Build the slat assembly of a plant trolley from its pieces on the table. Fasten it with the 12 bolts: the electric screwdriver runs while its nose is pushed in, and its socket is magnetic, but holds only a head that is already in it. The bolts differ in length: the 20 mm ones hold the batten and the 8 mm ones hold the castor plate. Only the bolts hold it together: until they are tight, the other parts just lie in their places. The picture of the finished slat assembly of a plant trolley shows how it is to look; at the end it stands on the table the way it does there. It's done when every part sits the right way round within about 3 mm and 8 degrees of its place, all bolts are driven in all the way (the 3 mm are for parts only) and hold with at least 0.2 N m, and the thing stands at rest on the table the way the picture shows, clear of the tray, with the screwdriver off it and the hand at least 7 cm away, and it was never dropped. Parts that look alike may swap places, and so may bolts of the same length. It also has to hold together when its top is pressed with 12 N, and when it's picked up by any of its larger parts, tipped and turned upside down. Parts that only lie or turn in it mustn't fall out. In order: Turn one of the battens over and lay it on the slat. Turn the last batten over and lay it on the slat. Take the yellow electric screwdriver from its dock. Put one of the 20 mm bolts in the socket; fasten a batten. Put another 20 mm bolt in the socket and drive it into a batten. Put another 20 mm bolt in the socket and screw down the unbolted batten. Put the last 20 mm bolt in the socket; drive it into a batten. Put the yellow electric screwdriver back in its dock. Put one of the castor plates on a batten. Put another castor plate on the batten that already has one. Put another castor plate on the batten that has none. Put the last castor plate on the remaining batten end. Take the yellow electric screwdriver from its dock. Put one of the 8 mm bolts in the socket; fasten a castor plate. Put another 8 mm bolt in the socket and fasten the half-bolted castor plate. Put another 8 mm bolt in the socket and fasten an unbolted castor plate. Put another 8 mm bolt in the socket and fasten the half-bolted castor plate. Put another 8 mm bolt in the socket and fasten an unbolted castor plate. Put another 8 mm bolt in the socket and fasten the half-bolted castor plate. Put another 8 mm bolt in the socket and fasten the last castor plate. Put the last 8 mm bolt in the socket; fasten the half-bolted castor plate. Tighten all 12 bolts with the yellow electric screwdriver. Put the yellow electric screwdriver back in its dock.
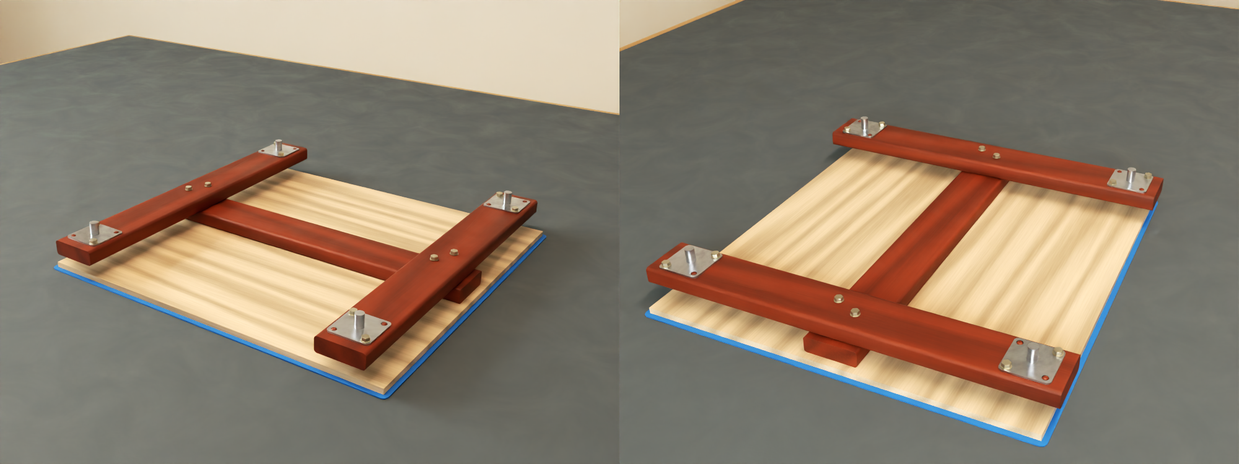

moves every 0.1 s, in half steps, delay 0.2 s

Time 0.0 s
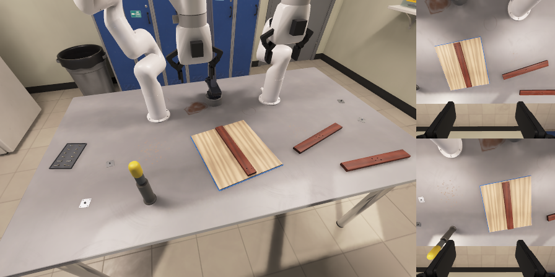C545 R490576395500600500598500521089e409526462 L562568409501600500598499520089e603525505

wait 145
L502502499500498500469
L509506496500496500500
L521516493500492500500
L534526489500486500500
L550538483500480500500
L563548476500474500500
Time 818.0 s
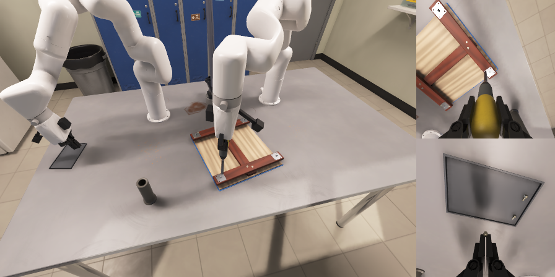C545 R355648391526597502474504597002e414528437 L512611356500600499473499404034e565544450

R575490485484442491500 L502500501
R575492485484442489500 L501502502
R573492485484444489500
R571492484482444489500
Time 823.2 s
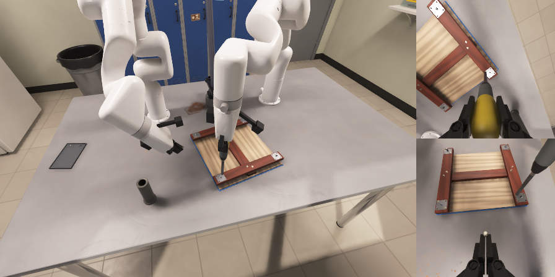C545 R470633371556581518530500405002e432524448 L512613356499600499473499404034e564544450

hold
hold
hold
hold
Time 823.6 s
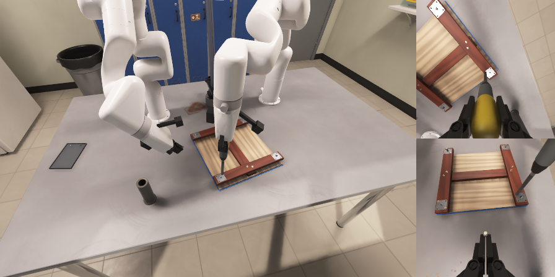C545 R470633371556581518530500405002e432524448 L512613356499600499473499404034e564544450

hold
hold
hold
hold
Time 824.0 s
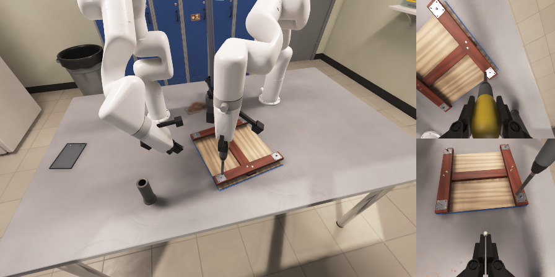C545 R470633371556581518530500405002e432524448 L512613356499600499473499404034e564544450

hold
hold
hold
hold
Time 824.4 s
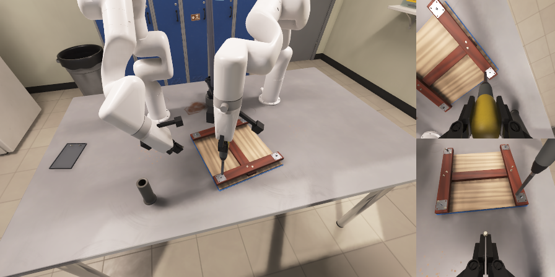C545 R470633371556581518530500405002e432524448 L512613356499600499473499404034e564544450

hold
hold
hold
hold
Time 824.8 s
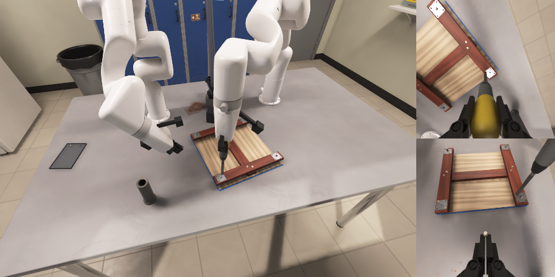C545 R470633371556581518530500405002e432524448 L512613356499600499473499404034e564544450

hold
hold
hold
hold
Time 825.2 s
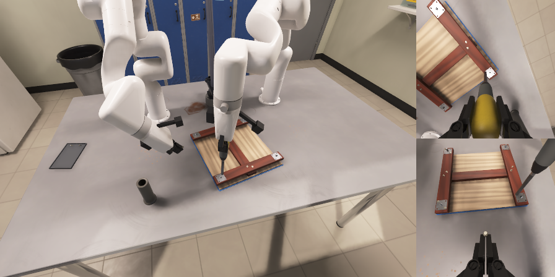C545 R470633371556581518530500405002e432524448 L512613356499600499473499404034e564544450

hold
hold
hold
hold
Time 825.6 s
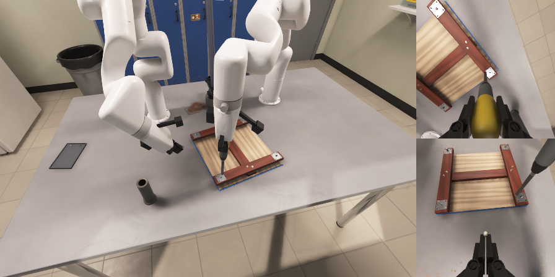C545 R470633371556581518530500405002e432524448 L512613356499600499473499404034e564544450

hold
hold
hold
hold
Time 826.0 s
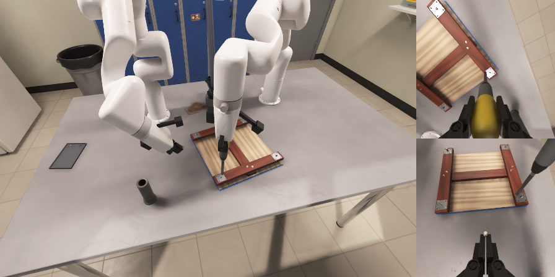C545 R470633371556581518530500405002e432524448 L512613356499600499473499404034e564544450

hold
hold
hold
hold
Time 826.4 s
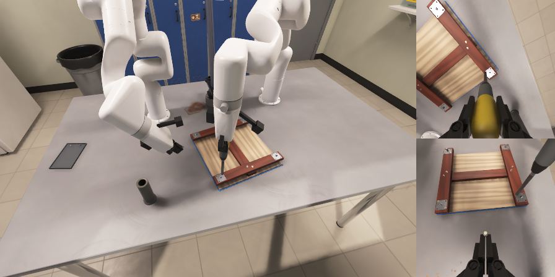C545 R470633371556581518530500405002e432524448 L512613356499600499473499404034e564544450

L501512502
L502510501
L502506501
L502500501
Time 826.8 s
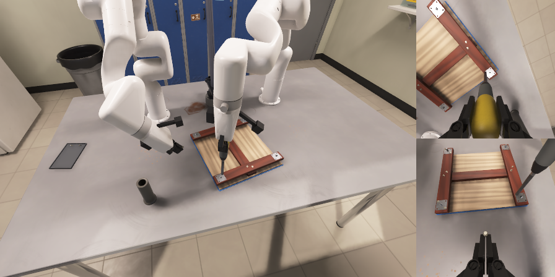C545 R470633371556581518530500405002e432524448 L512613356499600499473499404034e564544450

L502490501
L500480500
L500464500
L497448503500504500500
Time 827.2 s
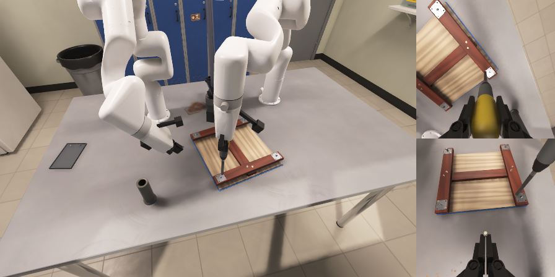C545 R470633371556581518530500405002e432524448 L512612356499600499473499404034e564544450

L491448510498512506500
L484450520495520509500
L478448527492526512500
L474452534489534516500
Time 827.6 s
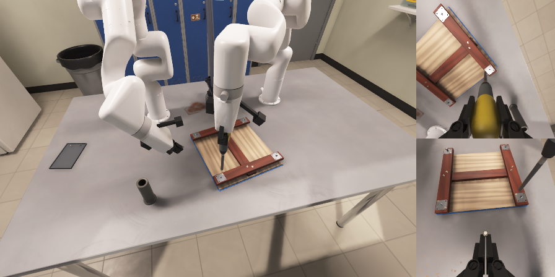C545 R470633371556581518530500405002e432524448 L511604357498600499469498405034e565543451

R500500500499500502500 L472464540488542520500
L470464542486544521500
L471466546482546520500
L466466547480546521500
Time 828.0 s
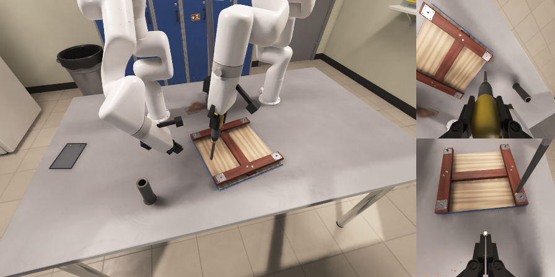C545 R470633371555582517530500405002e432524448 L506595365485599494446487417034e570535460

L469470543480542519500
L473482536481536516500
L474492528484528512500
L476504518490520508500
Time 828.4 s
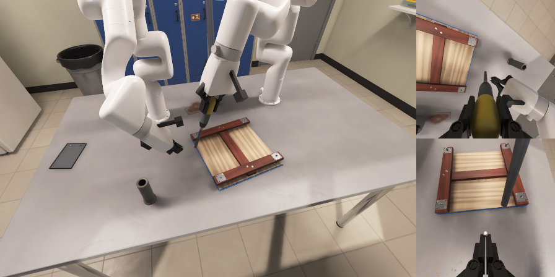C545 R470633371555582517530500405002e432524448 L499588374468594488426467442034e577528471

L483516508493512504500
L484522504
L487522501
L492516498499500502500
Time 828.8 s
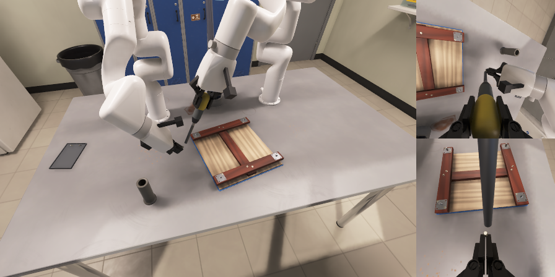C545 R470633371555582517530500405002e432524448 L494589379460591485420458458034e579527475

R500498500 L497510497
L499504498
hold
L499502502
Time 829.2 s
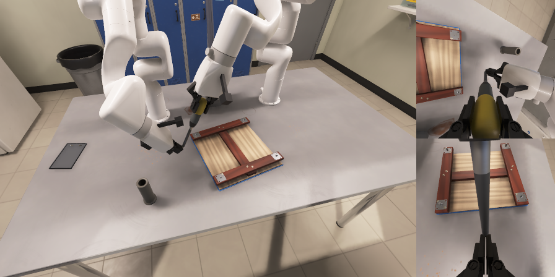C545 R470633371555582517530500405002e432524448 L492593378459590485420457459034e578527473

hold
hold
hold
hold
hold
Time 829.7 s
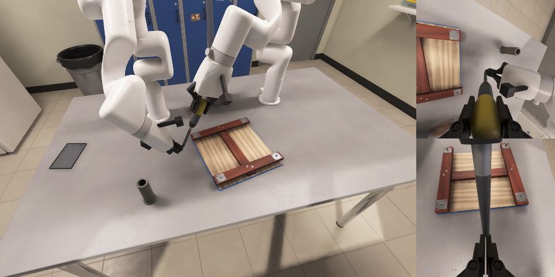C545 R470633371555582517530500405002e432524448 L492593379459590485420457459034e578527474

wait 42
L500502500
hold
hold
L499500502502494501500
L499500502508482502500
L499502502515468504500
L500502500523452508500
